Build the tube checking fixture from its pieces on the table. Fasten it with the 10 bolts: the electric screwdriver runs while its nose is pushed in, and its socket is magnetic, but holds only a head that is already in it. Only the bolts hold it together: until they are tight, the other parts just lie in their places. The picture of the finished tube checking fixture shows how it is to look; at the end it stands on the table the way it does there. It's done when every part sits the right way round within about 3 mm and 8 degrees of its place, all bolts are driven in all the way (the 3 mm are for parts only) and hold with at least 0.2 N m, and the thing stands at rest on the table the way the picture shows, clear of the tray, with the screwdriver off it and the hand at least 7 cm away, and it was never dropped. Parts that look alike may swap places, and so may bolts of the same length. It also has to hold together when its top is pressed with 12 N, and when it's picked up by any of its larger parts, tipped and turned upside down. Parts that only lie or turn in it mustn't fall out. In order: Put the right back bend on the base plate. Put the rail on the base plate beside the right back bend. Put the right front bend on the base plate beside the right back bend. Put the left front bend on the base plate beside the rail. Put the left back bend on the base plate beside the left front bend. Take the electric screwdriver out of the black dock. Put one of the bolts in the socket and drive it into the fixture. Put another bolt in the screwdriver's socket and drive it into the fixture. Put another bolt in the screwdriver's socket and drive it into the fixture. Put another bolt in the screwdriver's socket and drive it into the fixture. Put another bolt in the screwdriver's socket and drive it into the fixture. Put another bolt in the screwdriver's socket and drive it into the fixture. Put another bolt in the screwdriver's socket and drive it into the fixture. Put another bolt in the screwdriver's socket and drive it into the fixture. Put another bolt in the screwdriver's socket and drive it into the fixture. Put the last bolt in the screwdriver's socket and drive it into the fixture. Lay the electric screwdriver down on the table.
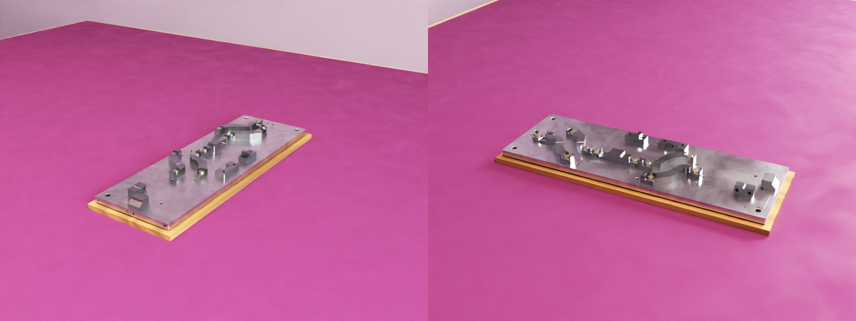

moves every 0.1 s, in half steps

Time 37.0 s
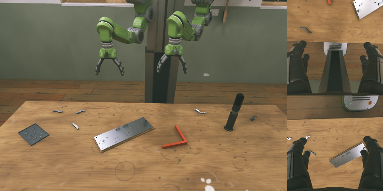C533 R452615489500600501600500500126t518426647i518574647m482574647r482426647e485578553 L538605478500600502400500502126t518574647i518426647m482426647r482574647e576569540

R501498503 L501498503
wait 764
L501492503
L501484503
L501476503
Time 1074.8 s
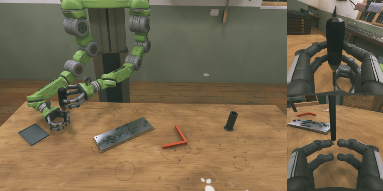C533 R395665427582526449447500415008t518488631i518512631m482512631r482489631e385624522 L406619424426507434434477571027t518521646i518478646m482478645r482521645e482620538

R498508504 Li501543474m501542475r501459476
R498514504 Li501543474m501542475r501459476
R498518505t500501500 Li501543474m501542475r501459476
R498516505 Li501543474m501542475r501459476
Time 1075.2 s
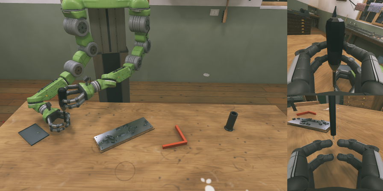C533 R394668427582525449447500415008t518488631i518512631m482512631r482489631e385625522 L406619424426507434434476571027t518521646i518478646m482478645r482521645e482620538

R498508504 Li501543474m501542475r501459476
Li501543474m501542475r501459476
Li501543474m501542475r501459476
Li501544475m501542475r501459477
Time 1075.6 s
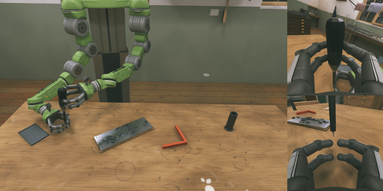C533 R394669427582526449447500415007t518489631i518512631m482512631r482489631e385625522 L406619424426507434434476571027t518521646i518478646m482478645r482521645e482620538

Li501544475m501542475r501459477
Li501544475m501542475r501459477
Li501544474m501542475r501459476
Li501544474m501542475r501459476
Li501544475m501542475r501459477
Li501543475m501542475r501459477
Li501544475m501542475r501459477
Li501544475m501542475r501459477
Li501544475m501542475r501459477
Li501544475m501542475r501459477
Li501544475m501542475r501459477
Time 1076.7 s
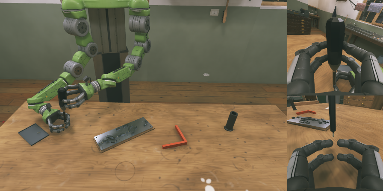C533 R394669427582526449447500415007t518489631i518512631m482512631r482489631e385625522 L406619424426507434434477571027t518521646i518478646m482478645r482521645e482620538

Li501544475m501542475r501459477
Li501544475m501542475r501459477
Li501544475m501542475r501459477
Li501544475m501542475r501459477
Li501544475m501542475r501459477
Li501544474m501542475r501459477
Li501544474m501543475r501459477
Li501544475m501542475r501459477
Li501544475m501542475r501459477
Li501544475m501542475r501459477
Li501544474m501543475r501459477
Li501544474m501543475r501459477
Li501544474m501542475r501459477
Li501544475m501542475r501459477
Li501544475m501542475r501459477
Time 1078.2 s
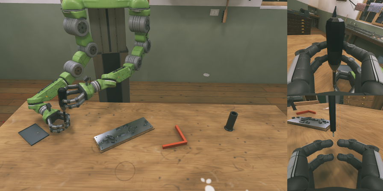C533 R394669427582526449447500415007t518489631i518512631m482512631r482489631e385625522 L406619424426507434434477571027t518521646i518478646m482478645r482521645e482620538

Li501544474m501543475r501459477
Li501544474m501543475r501459477
Li501544474m501543475r501459477
Li501544475m501542475r501459477
Li501544475m501542475r501459477
Li501544474m501543475r501459477
Li501544474m501543475r501459477
Li501544474m501543475r501459477
Li501544474m501542475r501459477
Li501544474m501542475r501459477
Li501544474m501543475r501459477
Li501544474m501543475r501459477
Li501544474m501543475r501459477
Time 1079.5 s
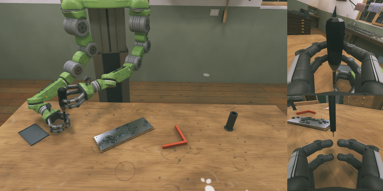C533 R394669427582526449447500415007t518489631i518512631m482512631r482489631e385625522 L406619424426507434434476571027t518521646i518478646m482478645r482521645e482620538

Li501544474m501543475r501459477
Li501544474m501543475r501459477
Li501544474m501543475r501459477
Li501544474m501543475r501459477
Li501544474m501543475r501459477
Li501544474m501543475r501459477
Li501544474m501543475r501459477
Li501544474m501543475r501459477
Li501544474m501543475r501459477
Li501544474m501543475r501459477
Li501544474m501543475r501459477
Li501544474m501543475r501459477
Li501544474m501543475r501459477
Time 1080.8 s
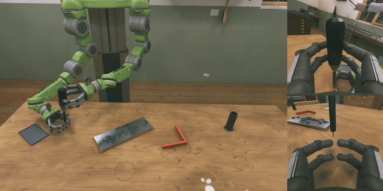C533 R394669427582526449447500415007t518489631i518512631m482512631r482489631e385625522 L406619424426507434434477571027t518521646i518478646m482478645r482521645e482620538

Li501544474m501543475r501459477
Li501544474m501543475r501459477
Li501544474m501543475r501459477
Li501544474m501543475r501459477
Li501544474m501543475r501459477
Li501544474m501543475r501459477
Li501544474m501543475r501459477
Li501544474m501543475r501459477
Li501544474m501543475r501459477
Li501544474m501543475r501459477
Li501544474m501543475r501459477
Li501544474m501543475r501459477
Li501544474m501543475r501459477
Li501544474m501543475r501459477
Li501544474m501543475r501459477
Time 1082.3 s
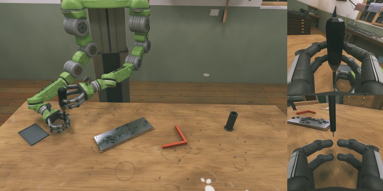C533 R394669427582526449447500415007t518489631i518512631m482512631r482489631e385625522 L406619424426507434434477571027t518521646i518478646m482478645r482521645e482620538

Li501544474m501543475r501459477
Li501544474m501543475r501459477
Li501544474m501543475r501459477
Li501544474m501543475r501459477
Li501544474m501543475r501459477
Li501544474m501543475r501459477
Li501544474m501543475r501459477
Li501544474m501543475r501459477
Li501544474m501543475r501459477
Li501544474m501543475r501459477
Li501544474m501543475r501459477
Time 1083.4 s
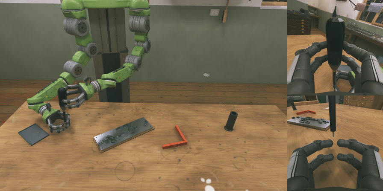C533 R394669427582526449447500415007t518489631i518512631m482512631r482489631e385625522 L406619424426507434434477571027t518521646i518478646m482478645r482521645e482620538

Li501544474m501543475r501459477
Li501544474m501543475r501459477
Li501544474m501543475r501459477
Li501544474m501543475r501459477
Li501544474m501543475r501459477
Li501544474m501543475r501459477
Li501544474m501543475r501459477
Li501544474m501543475r501459477
Li501544474m501543475r501459477
Li501544474m501543474r501459477
Li501544474m501543474r501459477
Li501544474m501543475r501459477
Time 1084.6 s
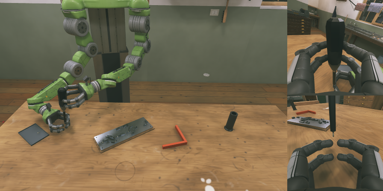C533 R394669427582526449447500415007t518489631i518512631m482512631r482489631e385625522 L406619424426507434434477571027t518521646i518478646m482478645r482521645e482620538

Li501544474m501543475r501459477
Li501544474m501543475r501459477
Li501544474m501543474r501459477
Li501544474m501543474r501459477
Li501544474m501543474r501459477
Li501544474m501543475r501459477
Li501544474m501543474r501459477
Li501544474m501543474r501459477
Li501544474m501543474r501459477
Li501544474m501543474r501459477
Li501544474m501543474r501459477
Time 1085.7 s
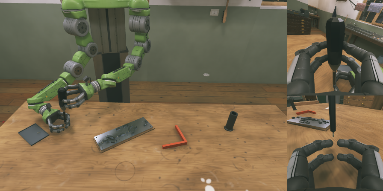C533 R394669427582526449447500415007t518489631i518512631m482512631r482489631e385625522 L406619424426507434434477571027t518521646i518478646m482478645r482521645e482620538

Li501544474m501543474r501459477
Li501544474m501543474r501459477
Li501544474m501543474r501459477
Li501544474m501543474r501459477
Li501544474m501543474r501459477
Li501544474m501543474r501459477
Li501544474m501543474r501459477
R501494503 L505494504i501544474m501543474r501459477
R501486503 L509492504498500499500i501544474m501543474r501459477
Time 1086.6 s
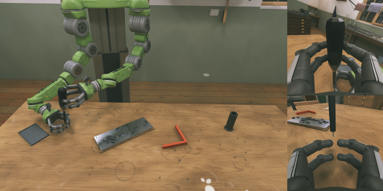C533 R394669427582526449447500415007t518489631i518512631m482512631r482489631e385625522 L406619424426507434434476571027t518521646i518478646m482478645r482521645e482620538

R497480501506502501500 L522490501i501544474m501543474r501459477
R491478500517506501500 L538492500497498497500i501544474m501543474r501459477
R483478499529510504500 L559496501497498497500i501544474m501543474r501459477
R474480499540514505500 L579498505496498494500i501544474m501543474r501459477
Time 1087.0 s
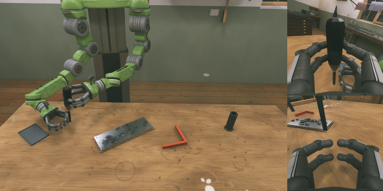C533 R392665427579533449444510418007t518489631i518512631m482512631r482489631e385623523 L414618424426507433433479571027t518521646i518478646m482478645r482521645e485621540

R466484498549520507500t500499500m500501500r500499500 L592500505494498493500i501544474m501543474r501459477
R460492497559528510500 L600504502494496493500i501544474m501543474r501459477e523502522
R458498496563536511500e497470488 L606506500494496493500i501544474m501543474r501459477
R457500493562540513500 L606506498495496491500i501544474m501543474r501459477
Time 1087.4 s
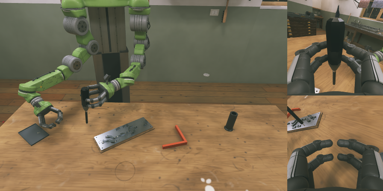C533 R382665427567559454428536441008t518488631i518512631m482512631r482488631e384616521 L435619424428509431430485570027t518521646i518478646m482478645r482521645e490622545

R459502494557544515500i500501500r500499500 L607508496495496491500i501544474m501543474r501459477
R457498493554548516500e498484479 L609502497493498492500i501544474m501543474r501459477
R456502495552552517500 L608508499493498490500i501544474m501543474r501459477e517500497
R456502495548554520500e499492473 L608508499495496491500i501544474m501543474r501459477
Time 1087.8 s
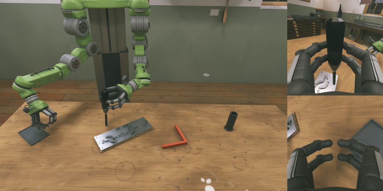C533 R372667426544582464410542487009t518488631i518513631m482512631r482487631e384611516 L458622424430511429428493569027t518521646i518478646m482478645r482521645e494623546

R456502495542556524500t500499500m500501500 L604506499494496493500i501544474m501543474r501459477e518494490
R459504494538558524500e503494470 L598512501494496493500i501544474m501543474r501459477
R458500492532560526500 L586508500494496493500i501544474m501543474r501459477e519494487
R460508495530560527500 L572522502498498495500i501544474m501543474r502459477
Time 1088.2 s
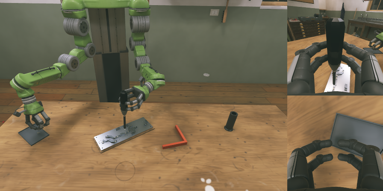C533 R361668426515596477410523537010t518487631i518513631m482513631r482487631e384609510 L479624424433512427426499567027t518521646i518478646m482478645r482521645e497623544

R463508494521552527500 L550516501497498497500i501544474m501542474r502459477
R470520497516544523500 L530522503i501544474m501543474r502459477
R479524497510532518500 L514512502499500497500i501544474m501542474r502459477
R487524499504518511500 L505510502i501543474m501542475r502459477
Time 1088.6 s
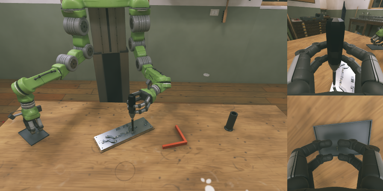C533 R354672425493599488425503566010t518487631i518513631m482513631r482487631e384607504 L486628424434513426426501567027t518521646i518478646m482478645r482521645e499624543

R495522502501510507500 L501506503i501543474m501542475r502459477
R497514503 Li501544474m501542475r502459477
R501508503e501512498 Li501544474m501542475r502459477
R501502503 Li501544474m501542475r502459477
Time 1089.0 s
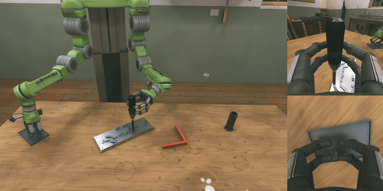C533 R353675425490599489428500570010t518487631i518513631m482513631r482487631e385609503 L486630424434513426426502567027t518521646i518478646m482478645r482521645e499624543

Li501544474m501542475r502459477
Li501544474m501542475r502459477
Li501544474m501542475r502459477
Li501544474m501542475r502459477
Li501544474m501542475r502459477
Li501544474m501542475r502459477
Li501544474m501542475r502459477
Li501544474m501542475r502459477
Li501544474m501542475r502459477
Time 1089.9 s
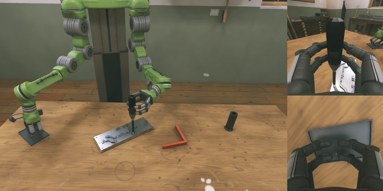C533 R353676425490599489428500570010t518487631i518513631m482513631r482487631e385609503 L486630424434513426426502567027t518521646i518478646m482478645r482521645e499625543

Li501544474m501542475r502459477
Li501544474m501542475r502459477
Li501544474m501542475r502459477
Li501544474m501542475r502459477
Li501544474m501542475r502459477
Li502544474m501542475r502459477
Li502544474m501542475r502459477
Li502544474m502542475r502459477
Li502544474m502542475r502459477
Li502544474m502542475r502459477
Li502544474m502542475r502459477
Li502544474m502542475r502459477
Li502544474m502542475r502459477
Li502544474m502542475r502459477
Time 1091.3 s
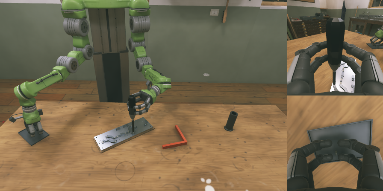C533 R353676425490599489428500570010t518487631i518513631m482513631r482487631e385609503 L486630424434513426426502567027t518521646i518478646m482478645r482521645e499625543

Li502544474m502542475r502459477
Li502544474m502542475r502459477
Li502544474m502542475r502459477
Li502544474m502542475r502459477
Li502544474m502542475r502459477
Li502544474m502542475r502459477
Li502544474m502542475r502459477
Li502544474m502542475r502459477
Li502544474m502542475r502459477
Li502544474m502542475r502459477
Li502544474m502542475r502459477
Li502544474m502542475r502459477
Li502544474m502542475r502459478
Li502544474m502542475r502459478
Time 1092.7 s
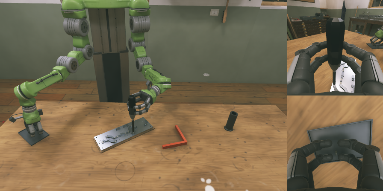C533 R353676425490599489428500570010t518487631i518513631m482513631r482487631e385609503 L486630424434513426426502567027t518521646i518478646m482478645r482521645e499625543

Li502544474m502542475r502459477
Li502543474m502542475r502459477
Li502543474m502542475r502459477
Li502544474m502542475r502459477
Li502543474m502542475r502459477
Li502543474m502542475r502459477
Li502543474m502542475r502459477
Li502543474m502542475r502459477
Li502543474m502542475r502459477
Li502543474m502542475r502459477
Li502543474m502542475r502459477
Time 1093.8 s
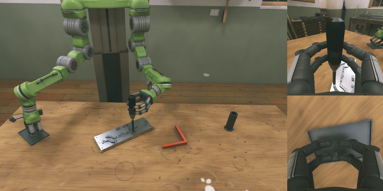C533 R353676425490599489428500570010t518487631i518513631m482513631r482487631e385609503 L486630424434513426426502567027t518521646i518478646m482479645r482521646e499625543

Li502543474m502542475r502459477
Li502543474m502542475r502459477
Li502543474m502542475r502459477
Li502543474m502542475r502459477
Li502543474m502542475r502459477
Li502543474m502542475r502459477
Li502543474m502542475r502459477
Li502543474m502542475r502459477
Li502543474m502542475r502459477
Li502543474m502542475r502459477
Li502543474m502542475r502459477
Li502543474m502542475r502459477
Li502543474m502542475r502459477
Li502543474m502542475r502459477
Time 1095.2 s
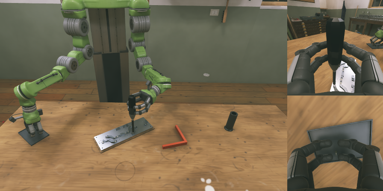C533 R353676425490599489428500570010t518487631i518513631m482513631r482487631e385609503 L486630424434513426426502567027t518521646i518478646m482479645r482521646e499625543

Li502543474m502542475r502459477
Li502543474m502542475r502459477
Li502543474m502542475r502459477
Li502543474m502542475r502459477
Li502543474m502542475r502459477
Li502543474m502542475r502459477
Li502543474m502542475r502459477
Li502543474m502542475r502459477
Lt499471486i502543474m502542475r502459477
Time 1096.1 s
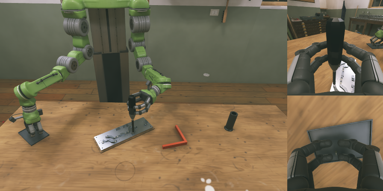C533 R353676425490599489428500570010t518487631i518513631m482513631r482487631e385609503 L486630424434513426426502567027t518521646i518478646m482479645r482521646e499625543

Li502543474m502542475r502459477
Li502543474m502542475r502459477
Li502543475m502542475r502459477
Li502543475m502542475r502459477
Li502543475m502542475r502459477
Li502543475m502542475r502459477
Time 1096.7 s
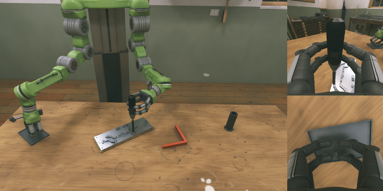C533 R353676425490599489428500570010t518487631i518513631m482513631r482487631e385609503 L486630424434513426426502567027t517521646i518478646m482478645r482521646e499625543

Li501543475m501542475r502459477
Lt501470486i501543475m501542475r502459477
Li501543475m501542475r501459477
Li501543475m501542475r501459477
Li501543474m501542475r501459476
Li501543474m501542475r501459476
Li501543474m501542475r501459476
Li501543474m501542475r501459476
Li501543474m501542475r501459476
Li501543474m501542475r501459476
Li501543474m501542475r501459476
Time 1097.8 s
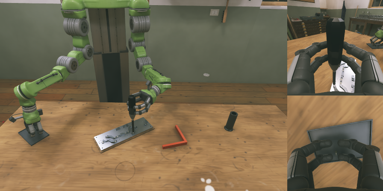C533 R353676425490599489428500570010t518487631i518513631m482513631r482487631e385609503 L486630424434513426426502567027t518521646i518478646m482479645r482521646e499625543

Li501543474m501542475r501459476
Li501543474m501542475r501459476
Li501543474m501542475r501459476
Li501543474m501542475r501459476
Li501543474m501542475r501459476
Li501543474m501542475r501459476
R501500503t500501500m500499500 Li501543474m501542475r501459476
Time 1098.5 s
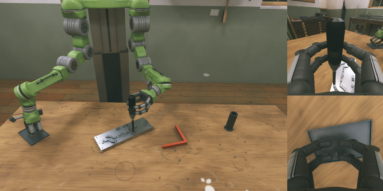C533 R353676425490599489428500570010t518487631i518513631m482513631r482487631e385609503 L486630424434513426426502567027t518521646i518478646m482479645r482521646e499625543

R500504504 L499500502i501543474m501542475r501459476
R500508504 L499504502i501543474m501542475r501459476
R500510504500498500500 L499506502i501543474m501542475r501459476
R501510503 L499508502i501543474m501542475r501459476
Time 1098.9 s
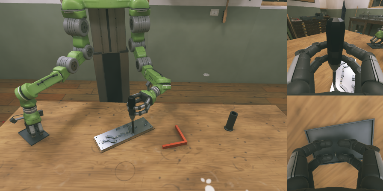C533 R353678426490599489428500569009t518488631i518513631m482513631r482487631e385610504 L486631424434513426426502567027t518521646i518478646m482479645r482521646e499625543

R499508502 L500510504i501543474m501542475r501459476
L500512504i501543475m501542476r501458477
L500512504i501543475m501542476r501459477
Li501543475m501542476r501459477
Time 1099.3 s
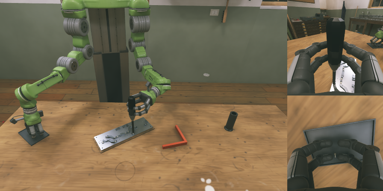C533 R353679426490599489428500569009t518488631i518513631m482512631r482487631e385611503 L486631424434512426426502567027t518521646i518479646m482478645r482521646e499625543

Li501543474m501542475r501459476
Rt500502500i500498500m500498500r500502500 Li501543475m501542475r501459476
Rt500505500i500494500m500495500r500505500 L500510504i501543475m501542475r501459476
Rm500495500 Li501543475m501542475r501459476
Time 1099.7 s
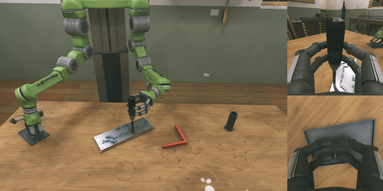C533 R353679426490599489428500569003t518491631i518510631m482510631r482490631e385611503 L486631424434512426426502567027t518521646i518478646m482479645r482521646e499625543

Rt500505499i500494499m500495500r500505500 Lt499470485i501543474m501542475r501458476
Rt500504499i500495499m500495500r500505500 Li501543474m501542475r501458476
Rt500501499i500497499m500498499r500502499 Li501543475m501542476r501458477
Rt500502498i500495497m500496497r500504497 Li501543475m501542476r501458477
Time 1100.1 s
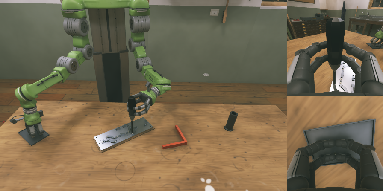C533 R353678426490599489428500569000t518493631i518507631m482506631r482493631e385611503 L486631424434512426426502567027t518521646i518478646m482479645r482521646e499625543

Li501543475m501542476r501458476
Li501543475m501541476r501458476
Lt500470485i501543475m501542476r501458476
R502494501 Li501543475m501542476r501458476
